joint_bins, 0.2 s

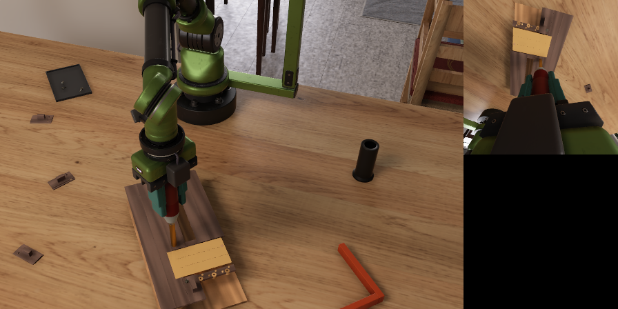R joints 2 36 24 73 -40 88 -64, 487 113 174, 0 0 -100, 86 -50 0, 31. Camera 1050 395 856, -70 -21 -68, -29 96 1

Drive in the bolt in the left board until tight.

128 128 128 128 128 128 128 1
